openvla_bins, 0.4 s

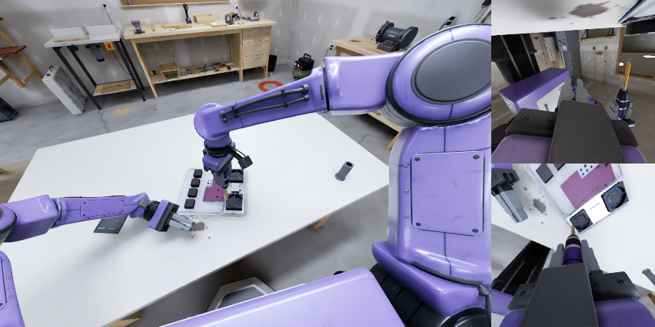R -69 45 522, 0 66 75, 45 -67 59, 32. L -190 209 549, 94 29 -18, 34 -87 35, 9. Base. Camera 654, 0 -66 -75

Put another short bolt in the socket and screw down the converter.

142 91 183 128 128 128 0 103 123 137 174 153 152 26 128 128 128
